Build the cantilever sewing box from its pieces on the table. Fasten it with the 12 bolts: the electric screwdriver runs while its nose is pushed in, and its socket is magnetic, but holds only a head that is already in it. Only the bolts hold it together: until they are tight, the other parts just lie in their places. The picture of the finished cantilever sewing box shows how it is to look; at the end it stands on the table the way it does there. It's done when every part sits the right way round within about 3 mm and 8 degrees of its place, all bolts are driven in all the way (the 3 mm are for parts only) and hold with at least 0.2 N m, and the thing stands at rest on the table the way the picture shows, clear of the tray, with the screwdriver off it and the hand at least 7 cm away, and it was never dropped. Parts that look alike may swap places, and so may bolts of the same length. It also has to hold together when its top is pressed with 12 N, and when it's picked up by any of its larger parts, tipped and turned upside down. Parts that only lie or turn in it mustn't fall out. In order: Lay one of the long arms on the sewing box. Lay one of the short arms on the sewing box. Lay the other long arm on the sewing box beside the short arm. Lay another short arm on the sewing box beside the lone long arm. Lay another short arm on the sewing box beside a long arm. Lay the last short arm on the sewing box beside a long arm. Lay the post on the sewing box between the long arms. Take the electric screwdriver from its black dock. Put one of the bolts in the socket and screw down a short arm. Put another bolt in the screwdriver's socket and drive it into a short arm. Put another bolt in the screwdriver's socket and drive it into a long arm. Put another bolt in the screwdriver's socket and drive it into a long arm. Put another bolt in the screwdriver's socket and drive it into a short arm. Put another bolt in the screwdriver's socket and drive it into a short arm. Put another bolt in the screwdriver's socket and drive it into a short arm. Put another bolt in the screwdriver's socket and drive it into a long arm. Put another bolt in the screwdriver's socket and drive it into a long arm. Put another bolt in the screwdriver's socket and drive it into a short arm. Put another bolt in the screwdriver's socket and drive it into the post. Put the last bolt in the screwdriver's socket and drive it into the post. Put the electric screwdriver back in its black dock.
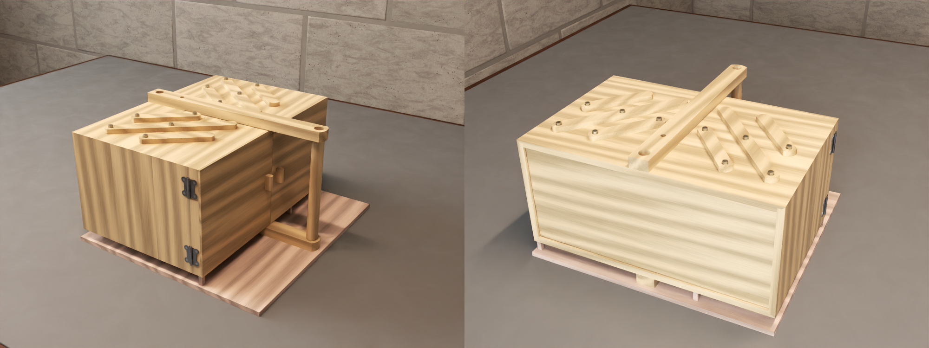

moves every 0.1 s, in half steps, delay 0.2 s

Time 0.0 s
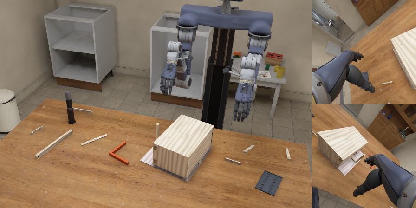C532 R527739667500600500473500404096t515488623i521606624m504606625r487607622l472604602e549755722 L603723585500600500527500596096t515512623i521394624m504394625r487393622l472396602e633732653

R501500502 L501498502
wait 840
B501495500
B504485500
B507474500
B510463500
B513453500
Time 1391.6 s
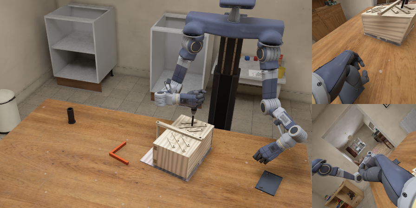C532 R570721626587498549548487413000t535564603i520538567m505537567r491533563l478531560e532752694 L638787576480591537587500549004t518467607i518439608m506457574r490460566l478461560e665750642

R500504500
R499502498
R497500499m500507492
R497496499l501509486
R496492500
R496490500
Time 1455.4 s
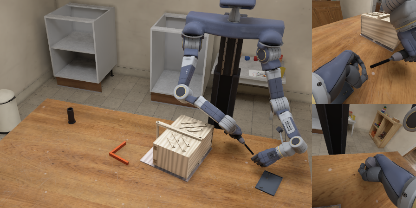C532 R609793629486596526580495559000t535564603i520538567m505537567r491533563l478531560e542735648 L636792581470578555587500549000t518461606i519450608m507456564r490458557l479459552e676747639

R475484545e461516532 L502488496490500494500t500501500i500497499m500501504r500501503l500500503
R466478561i500507493 L503484494486500492500t500505501i499492500l500501503
R459476572 L505482493482500489500t500506501i499491500m500500508r500501507l501502506
R460478574 L505482493482500489500i499493501
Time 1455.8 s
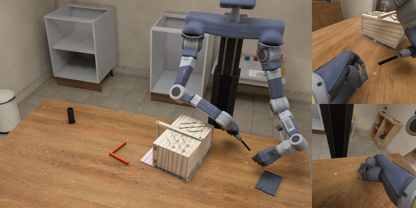C532 R605791636487596526580496559000t535564603i520538567m505537567r491533563l478531560e537737652 L636791579472582550587500549000t518461605i519448607m507456567r490459559l478459554e676747640

R465480567m500507492l500508488e465520560 L505484493483500491500m499500505r500501505
R472484551 L503488494487500494500r500500502
R481488534 L502492496494500497500l500500501
R489494518 L502496499496500498500
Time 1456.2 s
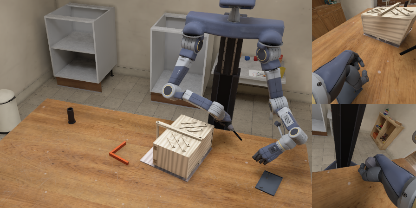C532 R596787651487596525581495559000t535564603i520539567m506537567r491533563l478531561e527744669 L638787576478590538587500549003t518466606i518439608m506457574r490460566l479461559e676748643

R497496506i501506492
R499498503
R499498503
L499498503
hold
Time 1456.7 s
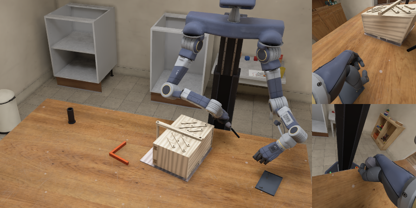C532 R594786654486596526580495559000t535564603i520538567m506537567r491533563l478531561e526744671 L638787576479591537587500549004t518467606i518439608m506457574r490460566l479461560e676748643

Rm500507493
hold
hold
hold
hold
Rl501508487
hold
hold
Rl500508487
Rr499510491
hold
hold
hold
hold
hold
Rm499507493
hold
hold
Rr499510490
hold
hold
Rm500507493
hold
hold
hold
hold
hold
hold
hold
hold
Rm500507493
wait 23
Ri501507493
hold
hold
hold
hold
hold
hold
hold
Rr498510490
hold
hold
hold
Ri500506492r499510490
hold
hold
hold
hold
hold
hold
hold
Ri501506492
hold
Rm500507492l500507486
hold
hold
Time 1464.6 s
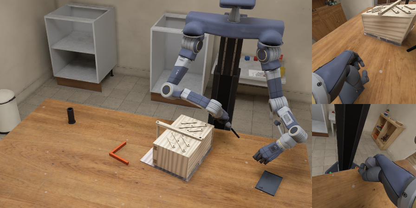C532 R594786654486596526580495559000t535564603i520538567m505537567r491533563l478531561e526744671 L638787576479591537587500549004t518467606i518439608m506457574r490460566l479461560e676748643

Rl500508487
hold
hold
hold
Rm500507493
hold
Ri501507493
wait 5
Rl501508487
hold
Rr499510491
hold
hold
hold
Rm499508493
hold
hold
hold
Rl500508488
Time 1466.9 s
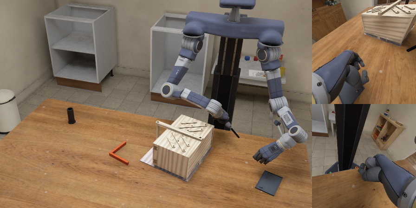C532 R594786654486596526580495559000t535564603i520539567m505537567r491533563l478531560e526744671 L638787576479591537587500549004t518467606i518439608m506457574r490460566l479461560e676748643

Ri500506492
hold
Rm500507493
Rr499510490
hold
hold
hold
hold
Rm500507493
hold
hold
hold
hold
hold
hold
Ri501506492
hold
Rl500508487
hold
hold
hold
Rm500507492
hold
hold
hold
hold
hold
Ri501507493
hold
Rl501508487
hold
Rm500507493
hold
Rl500508487
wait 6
Ri500506492
hold
hold
hold
hold
Rr498510490
hold
Rm499507493
hold
hold
Ri501506492r499510490
hold
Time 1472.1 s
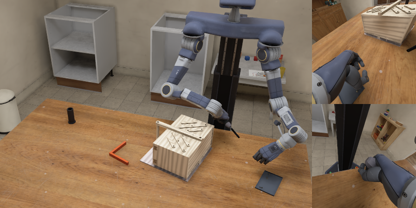C532 R594786654486596526580495559000t535564603i520538567m506537567r491533563l478531561e526744671 L638787576479591537587500549004t518467606i518439608m506457574r490460566l479461560e676748643

hold
hold
Rm500507493
hold
hold
hold
hold
hold
Rr499510490
hold
hold
hold
hold
Rm500507493
hold
hold
Ri501507493
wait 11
Ri500506492
Rm500507492
hold
hold
hold
hold
hold
hold
Rl500507486
Ri501506492m500507493
hold
Rl500508487
hold
hold
hold
hold
Ri501507493
hold
hold
hold
hold
hold
hold
Rl501508487
Rr499510491
hold
hold
hold
hold
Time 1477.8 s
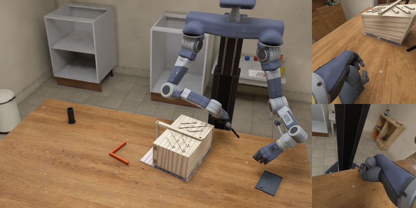C532 R594786654486596526580495559000t535564603i520538567m506537567r491533563l478531560e526744671 L638787576479591537587500549004t518467606i518439608m506457574r490460566l479461560e676748643

hold
hold
hold
Ri500506492
Rl500508488
hold
Rm499508493
hold
hold
hold
hold
Rm500507493
hold
hold
hold
hold
hold
hold
Ri501507493
hold
hold
hold
Rl500508487
Rr498510490
hold
Ri501506492m500507492
Rr499510490
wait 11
Rl501508487
hold
Rm500507493
hold
hold
Rr499510490l500508487
hold
hold
hold
hold
hold
hold
Ri500507493
hold
hold
hold
hold
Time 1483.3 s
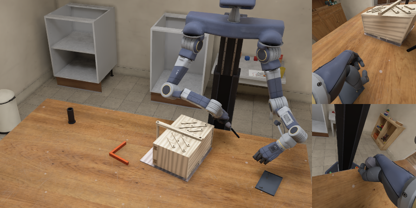C532 R594786654486596526580495559000t535564603i520539567m506537567r491533563l478531561e526744671 L638787576479591537587500549004t518467606i518439608m506457574r490460566l479461560e676748643

Ri501506492
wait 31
Rm499507493
hold
hold
hold
hold
hold
hold
Rl500507486
hold
Rm500507492
L499500503502498499500
Rl500508487 L499502503505496497500t500502500i500499500
L497506506511490491500
L497510511519484484500t500501500
L498512513525476479500
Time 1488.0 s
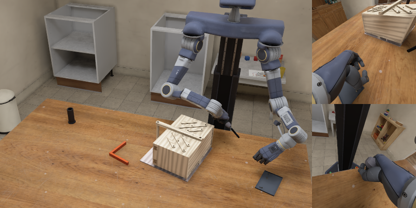C532 R594786654486596526580495559000t535564603i520538567m505537567r491533563l478531560e526744671 L638787576480590538586498550004t518467606i518439608m506457574r490460566l479461560e676748643

Rm500507493 L498514513529470474500
L498514513531466470500
L500512512530462469500
L501508509526460469500
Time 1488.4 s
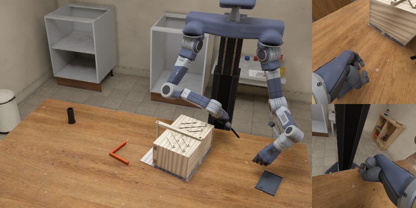C532 R594786654486596526580495559000t535564603i520538567m505537567r491533563l478531560e526744671 L638791579486583554571471564005t518468606i518438608m506457574r490460566l479461560e675748642

L501506509522458466500
L501504506519456466500
Rl501508487 L502502503518456467500
L504500500513456467500
